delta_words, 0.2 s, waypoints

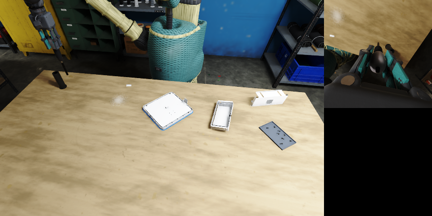R -560 433 856, -2 100 0, -100 -2 7, 33. Base. Camera 750, 0 73 68, 100 1 0

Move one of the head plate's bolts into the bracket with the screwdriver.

R right 48 down 4 near 18 ccw 2 close 32 B500500500
